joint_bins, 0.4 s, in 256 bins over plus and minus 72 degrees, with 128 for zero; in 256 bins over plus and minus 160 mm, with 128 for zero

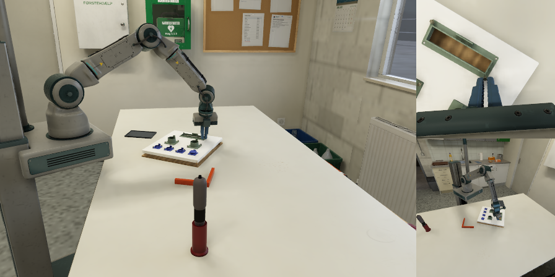R joints 1 56 -16 86 40 42 -104, 653 -72 56, 10 20 -98, 89 -45 0, 6. Torso joints 547. Base. Camera -253 -1186 569, 60 72 -34, 77 -64 2

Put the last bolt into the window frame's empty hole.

128 129 128 128 128 127 128 0 128 128 128 128
